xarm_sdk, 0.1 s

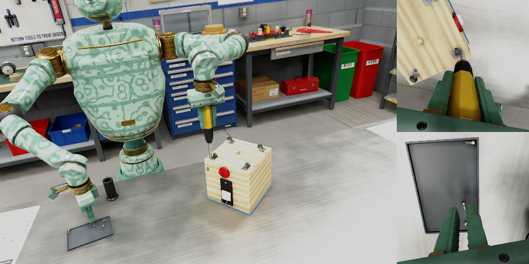R 489 -179 48, 1 0 -100, -95 -31 -1, 11. L 494 265 317, -1 0 -100, 1 -100 0, 28. Base. Camera 1318 51 730, -87 19 -46, 26 96 -9
right.set_servo_cartesian([489.2, -179.3, 47.6, -179.6, -0.3, -72.2])
right.set_gripper_position(87)
left.set_servo_cartesian([493.9, 265.0, 316.6, 179.7, 0.5, 0.3])
left.set_gripper_position(214)
base.move(0.0, 0.0, 0.0)

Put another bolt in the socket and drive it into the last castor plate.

right.set_servo_cartesian([488.5, -178.3, 50.1, -179.8, -0.2, -72.0])
left.set_servo_cartesian([494.0, 265.3, 312.3, 179.7, 0.6, 0.2])
left.set_gripper_position(0)
base.move(0.0, -0.1, 0.0)
